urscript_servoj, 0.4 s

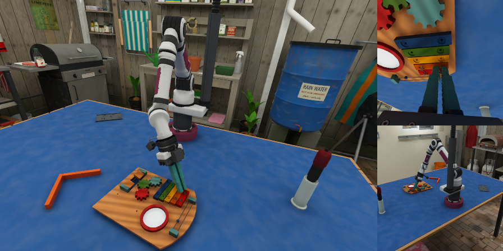R joints -9 40 115 57 30 -129, 395 156 43, 15 42 -90, -95 32 -1, 6. Camera 786 292 485, -85 -28 -46, -34 94 7
servoj([-0.1538, 0.6957, 2.0044, 0.9905, 0.5177, -2.2574])
rq_move(236)

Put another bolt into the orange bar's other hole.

servoj([-0.1501, 0.6990, 2.0007, 0.9782, 0.5205, -2.2517])
rq_move(254)
